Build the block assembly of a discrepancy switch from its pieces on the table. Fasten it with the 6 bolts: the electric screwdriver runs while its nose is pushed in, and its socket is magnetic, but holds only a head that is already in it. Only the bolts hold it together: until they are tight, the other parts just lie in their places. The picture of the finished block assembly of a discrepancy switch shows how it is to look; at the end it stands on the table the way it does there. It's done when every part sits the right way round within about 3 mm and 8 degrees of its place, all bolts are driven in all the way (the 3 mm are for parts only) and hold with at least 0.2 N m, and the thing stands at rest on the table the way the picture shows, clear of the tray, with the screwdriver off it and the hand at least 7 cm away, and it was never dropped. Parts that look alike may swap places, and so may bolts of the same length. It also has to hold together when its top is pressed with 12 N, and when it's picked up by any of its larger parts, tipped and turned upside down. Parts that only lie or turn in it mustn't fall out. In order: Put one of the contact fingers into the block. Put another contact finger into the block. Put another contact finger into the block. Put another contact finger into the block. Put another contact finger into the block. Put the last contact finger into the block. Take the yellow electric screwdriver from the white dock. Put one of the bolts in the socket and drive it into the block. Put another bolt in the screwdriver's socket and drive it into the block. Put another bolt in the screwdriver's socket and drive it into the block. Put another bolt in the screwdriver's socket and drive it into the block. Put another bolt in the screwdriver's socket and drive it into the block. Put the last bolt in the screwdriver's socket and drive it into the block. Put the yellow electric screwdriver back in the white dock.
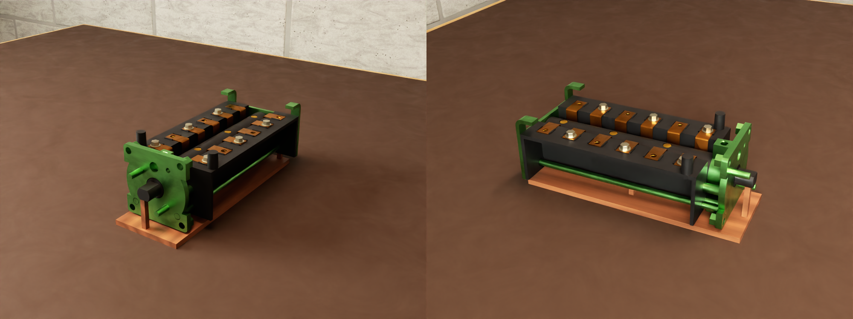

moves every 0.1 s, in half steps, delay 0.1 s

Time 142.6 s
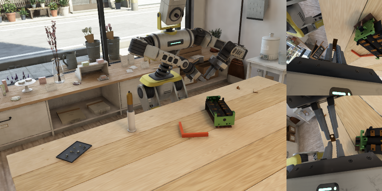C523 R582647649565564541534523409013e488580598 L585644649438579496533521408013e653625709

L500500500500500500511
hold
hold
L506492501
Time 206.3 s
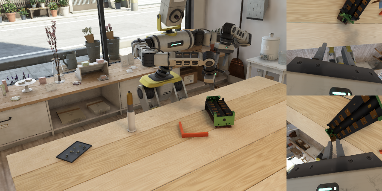C523 R588644606521589540468545417013e503595598 L607627656483598498409483461049e659603709

R542548423455450515500 L529472509508444479500e499442506
R535556436462454516500 L527474507504454483500e497452508
R523556453469462513500 L523476506503468488500e497456512
R511558473481476508500 L515486504501482492500
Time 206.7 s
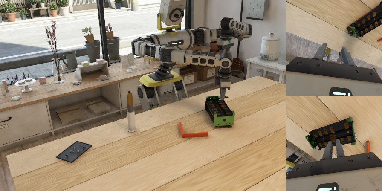C523 R595652592503598519493519402013e526594607 L613622657497600499428497431049e659590710

R507542487490490503500 L506494501500492496500
R504526498 L500498500500498500500
hold
R500504500
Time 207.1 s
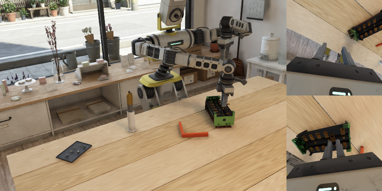C523 R597662588497599510504510401013e532598611 L615620658500600500434500425049e658587711

hold
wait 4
R500506500502498496500
R500512500501498494500
R500520500502500496500
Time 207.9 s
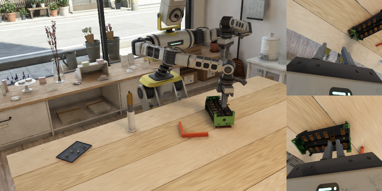C523 R597662588498599510504510401013e532599610 L615620658500600500434500425049e658587711

R500524500
R500526500
R500524500
R500520502500500504500
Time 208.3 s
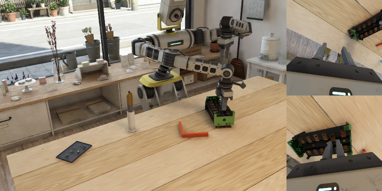C523 R597667588500599511504511401013e531601610 L615620658500600500434500425049e658587711

R502514502499500508500
R502510502497498512500
R502506500500498514500
R502504500
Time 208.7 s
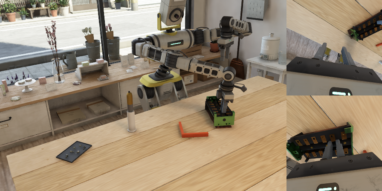C523 R597671588495599510504511401013e536604614 L615620658500600500434500425049e658587711

hold
R500504498
hold
hold
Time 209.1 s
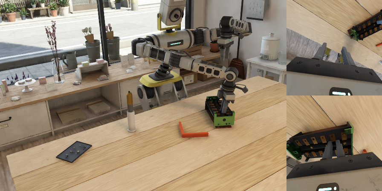C523 R597671588491599511504511401013e540605618 L614620658500600500434500425049e658587711

hold
hold
hold
hold
